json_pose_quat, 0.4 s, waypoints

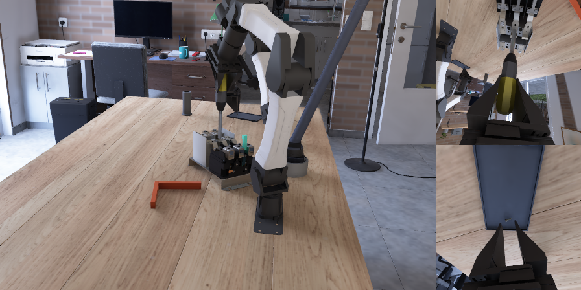R 235 -619 791, 1 0 -100, 13 99 0, 25. L 219 65 1030, 34 -48 -81, 82 57 1, 30. Camera 65 1336 1302, 12 -94 -33, -99 -14 3
{"right": {"position": [0.235, -0.619, 0.791], "rotation": [0.003, 0.065, 0.998, -0.002], "gripper": 0.025}, "left": {"position": [0.219, 0.065, 1.030], "rotation": [0.275, 0.444, 0.841, -0.141], "gripper": 0.030}}

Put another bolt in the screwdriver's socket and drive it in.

{"right": {"rotation": [0.002, 0.065, 0.998, -0.002]}, "left": {"gripper": 0.020}}
